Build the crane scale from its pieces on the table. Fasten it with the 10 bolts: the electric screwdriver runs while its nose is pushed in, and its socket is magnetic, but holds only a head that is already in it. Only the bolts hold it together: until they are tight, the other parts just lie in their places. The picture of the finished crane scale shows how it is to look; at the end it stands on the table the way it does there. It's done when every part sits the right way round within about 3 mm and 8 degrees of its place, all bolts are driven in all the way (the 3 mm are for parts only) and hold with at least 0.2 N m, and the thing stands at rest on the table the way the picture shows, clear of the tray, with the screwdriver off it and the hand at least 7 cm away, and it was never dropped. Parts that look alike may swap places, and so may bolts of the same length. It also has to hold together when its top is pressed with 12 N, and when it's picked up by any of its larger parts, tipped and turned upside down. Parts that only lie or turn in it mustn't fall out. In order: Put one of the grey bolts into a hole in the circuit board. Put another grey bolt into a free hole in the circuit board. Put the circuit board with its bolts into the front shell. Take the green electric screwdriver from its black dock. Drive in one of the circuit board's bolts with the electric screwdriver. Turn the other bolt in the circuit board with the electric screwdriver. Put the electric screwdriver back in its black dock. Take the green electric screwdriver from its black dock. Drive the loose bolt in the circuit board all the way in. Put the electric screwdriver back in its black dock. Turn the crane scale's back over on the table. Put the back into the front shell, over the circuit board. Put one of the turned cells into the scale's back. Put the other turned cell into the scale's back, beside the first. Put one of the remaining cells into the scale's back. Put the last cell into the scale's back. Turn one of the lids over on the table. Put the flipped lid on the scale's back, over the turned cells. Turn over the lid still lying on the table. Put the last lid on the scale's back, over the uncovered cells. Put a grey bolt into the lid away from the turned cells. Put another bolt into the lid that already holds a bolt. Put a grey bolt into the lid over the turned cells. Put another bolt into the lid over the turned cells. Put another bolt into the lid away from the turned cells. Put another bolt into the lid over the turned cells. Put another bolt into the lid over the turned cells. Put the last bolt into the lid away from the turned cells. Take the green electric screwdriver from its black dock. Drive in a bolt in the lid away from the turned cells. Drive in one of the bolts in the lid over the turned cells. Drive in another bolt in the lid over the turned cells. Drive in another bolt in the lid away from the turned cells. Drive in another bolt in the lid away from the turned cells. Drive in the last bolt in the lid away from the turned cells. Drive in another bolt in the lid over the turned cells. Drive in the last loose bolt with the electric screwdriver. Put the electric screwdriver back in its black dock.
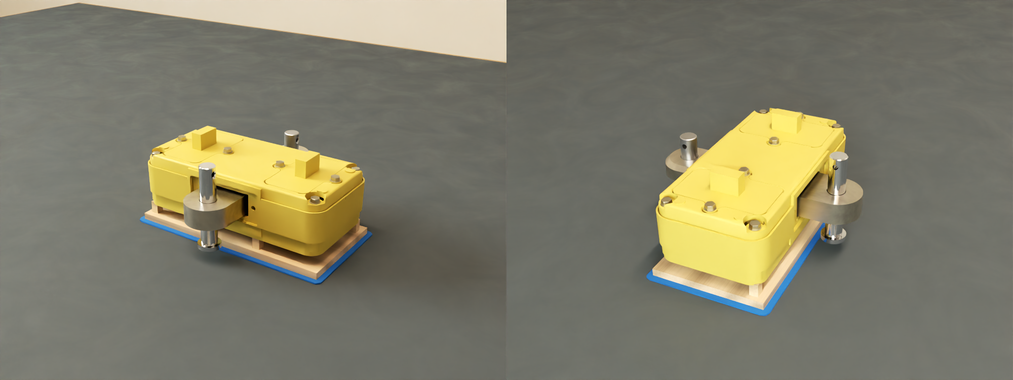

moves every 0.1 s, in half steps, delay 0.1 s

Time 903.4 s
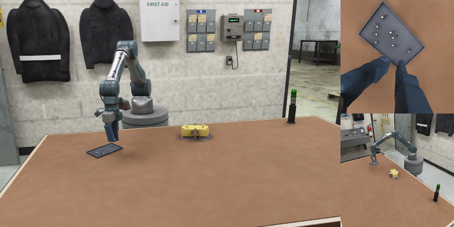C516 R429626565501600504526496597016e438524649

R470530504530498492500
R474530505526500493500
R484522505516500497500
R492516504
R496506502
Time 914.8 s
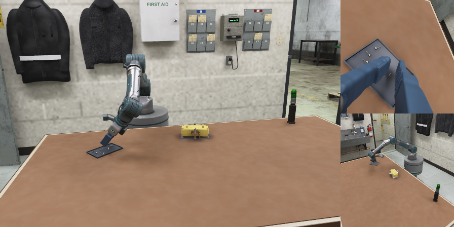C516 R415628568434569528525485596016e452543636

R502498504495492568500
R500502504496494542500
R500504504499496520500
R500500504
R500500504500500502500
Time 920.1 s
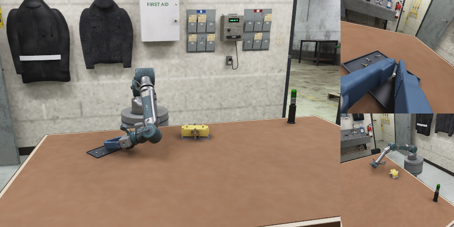C516 R415631568407528524524499597006e463558630

R498472502
R498476502
R500486502
R500494502
hold
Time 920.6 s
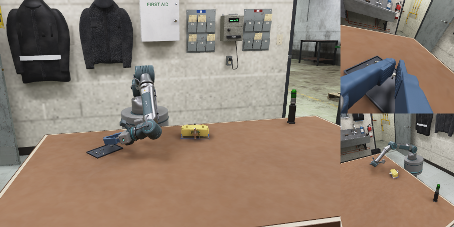C516 R415626568407529524524499597006e462555631

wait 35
R500488502
R500476502
R510462507500498500500
R524454509500494500500
R547456514500488500500
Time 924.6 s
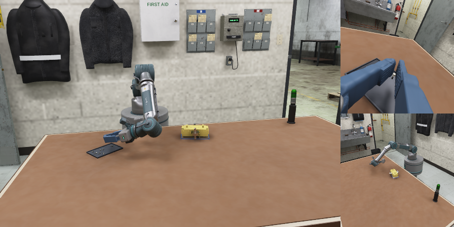C516 R416622568407528523524499597006e463553632

R569468520502484500500
R587478526502480502500
R593484531502478502500
R596488533504478502500
R596492535504478502500
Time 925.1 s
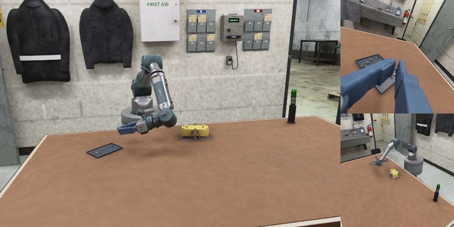C516 R434615573404527508508498600006e473541641

R596496537502478502500
R596496541502478502500
R596494537504478500500
R596494533504478500500
R597494531504478502500
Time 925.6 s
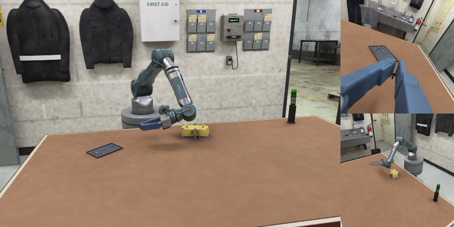C516 R460614582404525488487495599006e488535652

R597492529502478502500
R597494531502478502500
R596498535502476502500
R600500535502476504500
R600498535502476504500
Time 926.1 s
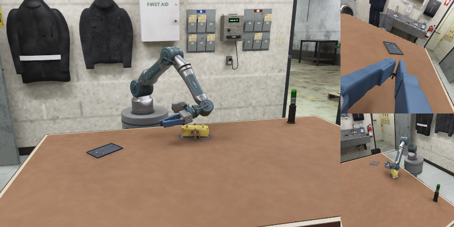C516 R486613590408523469466493594006e501533662

R598496533502478502500
R594496533502478502500
R593494531502476502500
R594490533502476504500
R596488535502476502500
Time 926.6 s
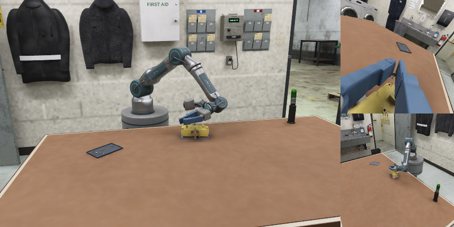C516 R512613598416521451448489585006e512534673

R598492535500476502500
R592492533500478502500
R585492528502480504500
R565494521502484502500
R543498514500488502500
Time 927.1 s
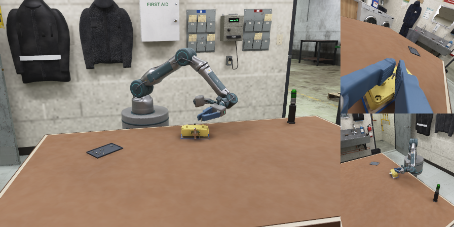C516 R537611606427520435432487572006e521537684

R520498507
R506498502
hold
hold
hold
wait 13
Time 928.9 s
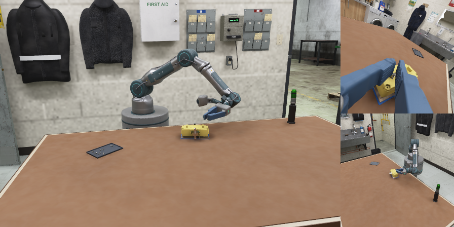C516 R543611608430519431429486569006e523538686

R498498504
R500502504
R500506504
R500510504
R500510504
R500510504
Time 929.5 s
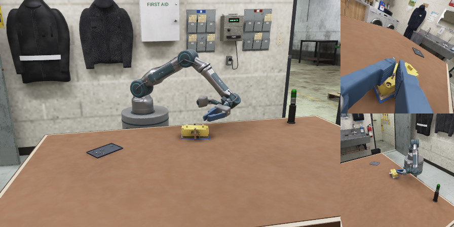C516 R543613608430519431429486569006e524539686

R500508504
R498506502
R500506502
R500508502
R500508504
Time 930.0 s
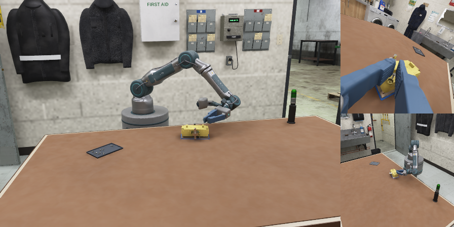C516 R543616608430519431429486569006e525541686

R498508502
R498506502
R498504502
R498502502
hold
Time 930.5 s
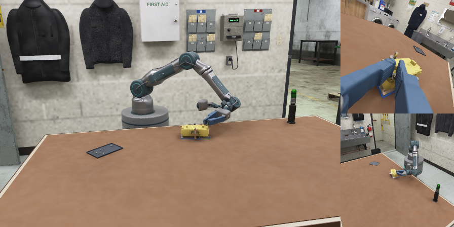C516 R543618608430519431429486569006e526542685

R498500500
hold
R498500500
R498500502
R498502502
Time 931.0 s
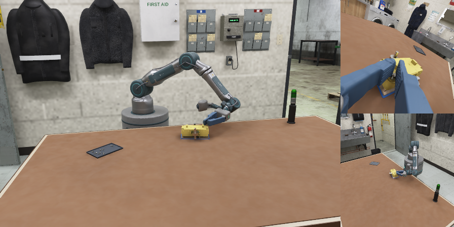C516 R543619608430519431429486569006e526543685

hold
R498498502
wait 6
R496498504
hold
R496496504
R496496502
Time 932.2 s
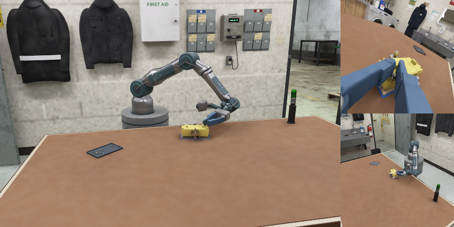C516 R542619608430519431429486569006e526543685

R498498502
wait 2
R500500502
hold
R502498502
hold
R500498502
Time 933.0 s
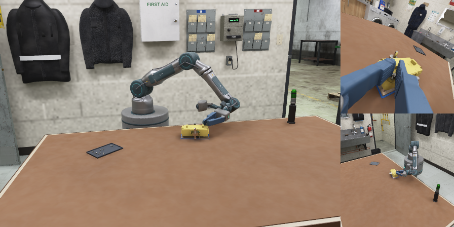C516 R542619608430519431429486569006e526543685

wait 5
R500498502
hold
R498500504
hold
hold
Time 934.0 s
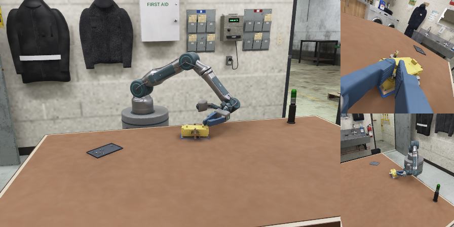C516 R542620608430519431429486569006e526543685

R498500502
hold
R498498502
hold
R500498502
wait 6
R498498502500500498514
R498498502500500498507
hold
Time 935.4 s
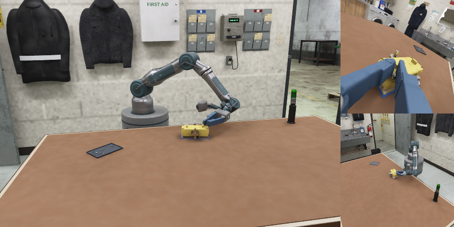C516 R542620608430520431429486569009e526543685

hold
hold
hold
hold
R498494504
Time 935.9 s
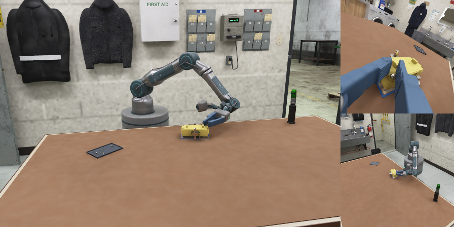C516 R542620608430520431429486569013e526543685

R498492504
R498482504
R498476504
R498474504
R498478504
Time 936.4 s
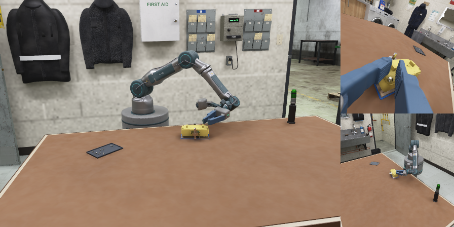C516 R542617609430520431429486569013e525541685

R500484504
hold
hold
R498498502
hold
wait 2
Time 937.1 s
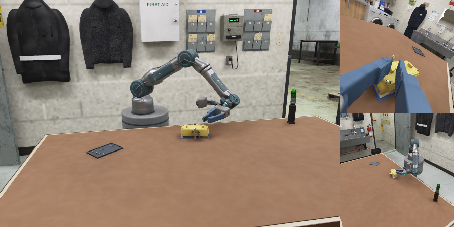C516 R542615609430520431429486569013e524539686

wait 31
R498494502
R498490502
R498486500
R498484502
R500486502
R502486502
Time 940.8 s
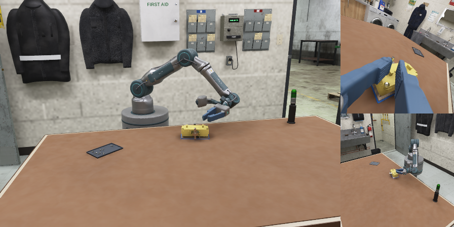C516 R542612609430520431429486569013e523538686

R502488502
hold
hold
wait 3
B502496500
B507487500
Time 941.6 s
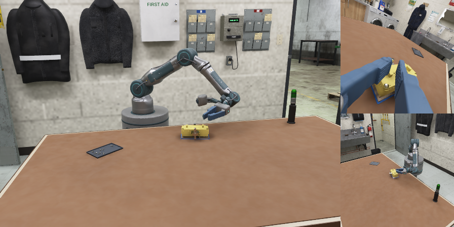C516 R542611609430520431429486569013e523537687

B515474501
B521461501
B526452501
B529447501
B530447501
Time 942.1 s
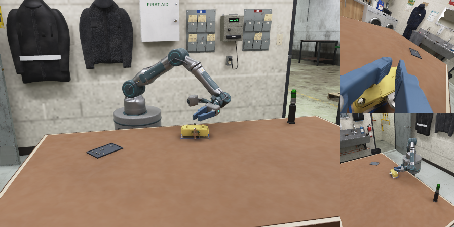C516 R525611607430520431429486569013e506537685

B528450501
B523457501
B518467501
B511480500
hold
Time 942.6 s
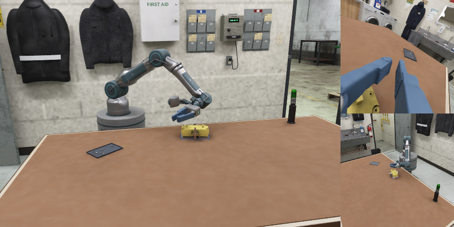C516 R499611603431520431428486568013e480537681

hold
hold
hold
hold
hold
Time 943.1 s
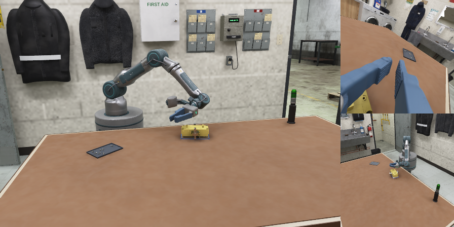C516 R497611603431520431428486568013e477537680

hold
hold
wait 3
R494498502504502500500
R484500499512504499500
R466506494524510495504
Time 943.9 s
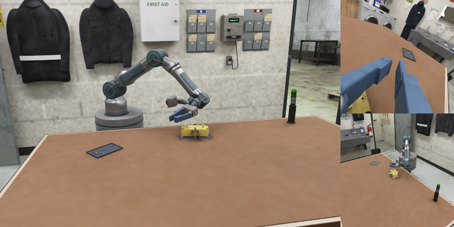C516 R496611603430521432429485569013e477537680

R441512487540516492500
R419516482555522487500
R405514481563522481500
R399516481565520475500
R397518483560518469500
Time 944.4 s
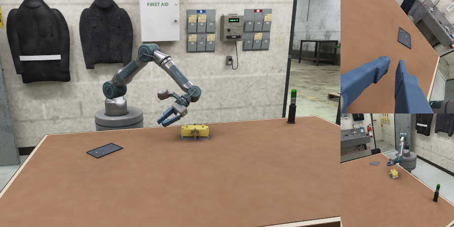C516 R478615598425553460437461567017e466528673

R399518483554516463500
R403514485546512458500
R405510483536510454500
R405512481527508451500
R405512477519506451500
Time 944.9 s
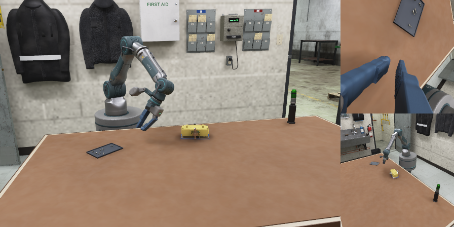C516 R452620593449586498429459557017e442517663

R407512473509506450500
R409510471500506452500
R411508471494506456500
R423506474492504464500
R445504481493504474500
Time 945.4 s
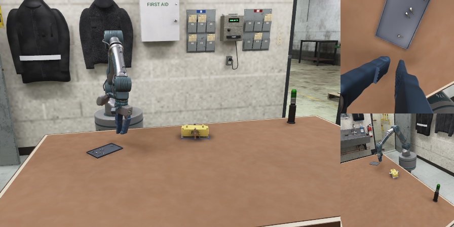C516 R429624586490599503420490559017e417509661

R470502490495502486500
R488500497
R496498500498500500500
hold
hold
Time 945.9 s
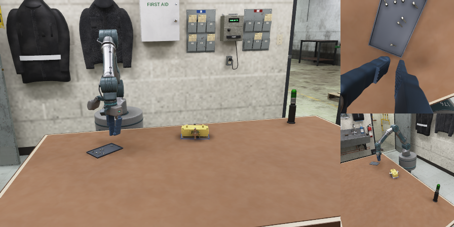C516 R423625583500600500420500560017e410508661

R500496504
hold
hold
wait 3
R498502496504500504500
R495510488508500508500
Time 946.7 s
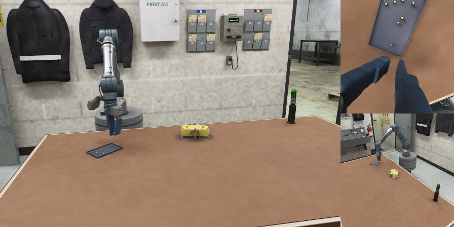C516 R423625583499600501420499560017e410508662

R489520473515500519500
R486524465519500525500
R488530465519500525500
R489530475513500519500
R493522488507500512500
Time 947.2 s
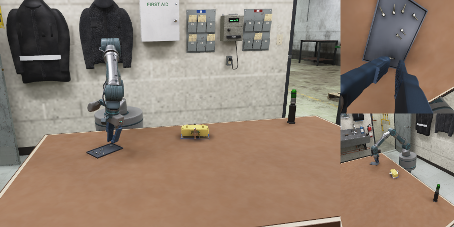C516 R420632575482597515422476558017e415519648

R496512496
R498504500
hold
R498498502
hold
hold
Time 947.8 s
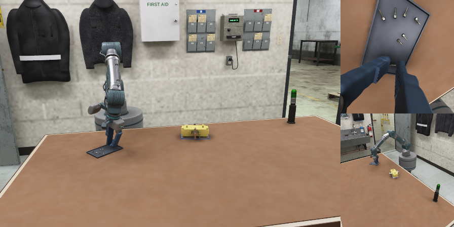C516 R420635574478596517423472558017e417524644

R500498502
R500502502
R500504502
R500506502
R500504504
R500504504
R500504502
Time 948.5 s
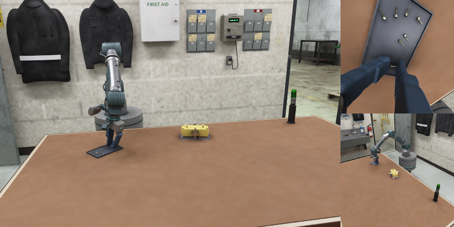C516 R420636574478596517423472558017e417525643

R500504502
R500498502
hold
hold
hold
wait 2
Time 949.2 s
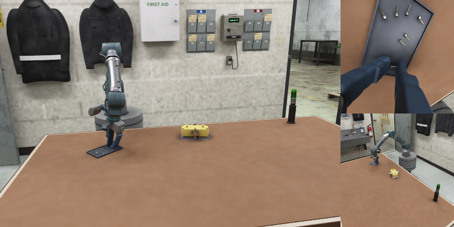C516 R420637574478596517423472558017e417525643

hold
R498498502500500500495
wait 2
R498498502500500500503
R500498502502500502500
R500498502504500506500
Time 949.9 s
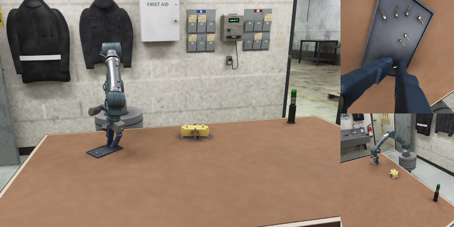C516 R420637574478596517423472558012e417525643

R500498502506500508500
R498500502508500508500
R498500502506500508500
hold
hold
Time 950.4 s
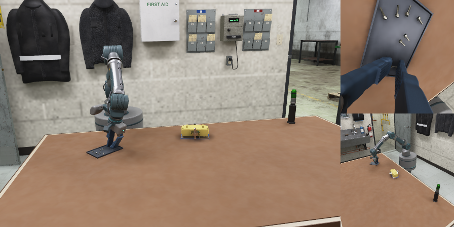C516 R420637574471593522425464556013e419529641

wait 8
R498502504
R498506504
R498512504
R498516504502500500500
R498518504
hold
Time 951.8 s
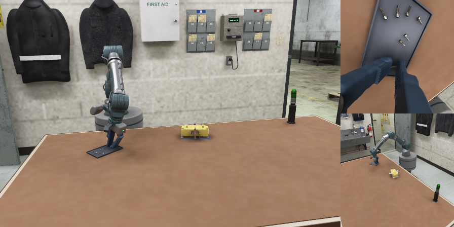C516 R420637574471593522425464556013e419529640

R498518504500500500497
hold
R498518504502500500497
hold
hold
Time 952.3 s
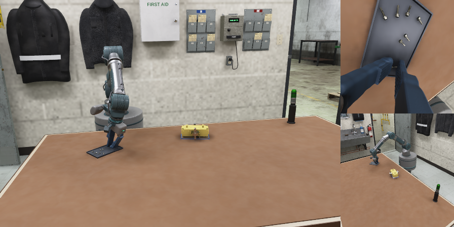C516 R420637574470593522426463556011e420530640

hold
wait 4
R498518504495500490500
R498516502487500481500
R498514502481500475500
R498512504481500473500
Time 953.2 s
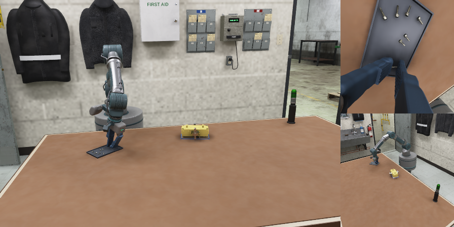C516 R420637574474594520425467557011e418527642

R498512504481500473500
R498514504481500473500
R498514506481500475500
R498512506483500475500
R500512506483500475500
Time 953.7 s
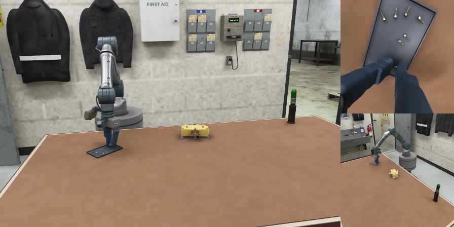C516 R420637574500600500420500560011e410517650

R500512506483502475495
R500514504489502483495
R500514506496502494495
R500514506502500500500
hold
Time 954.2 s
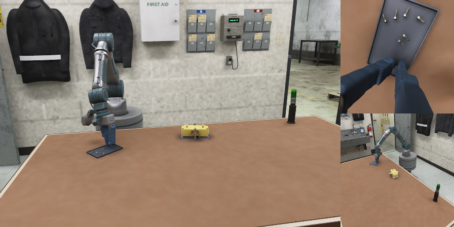C516 R420637574517598487422521559007e405512655

R502510504498500498500
R500506504494500492500
R500504504494500492500
hold
hold
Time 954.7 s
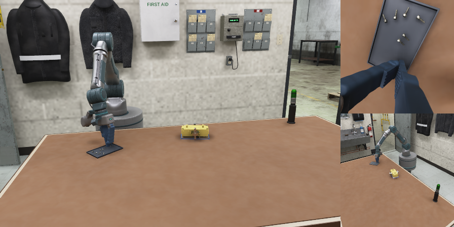C516 R420637574521597485423526558000e403511656

hold
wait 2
R500502504
R502500502
R502498502
hold
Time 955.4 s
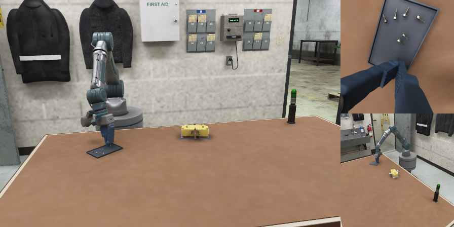C516 R420636574521597485423526558000e403511656

R500498502
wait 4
R500498502
hold
R500498502500500502500
R498498502502500502500
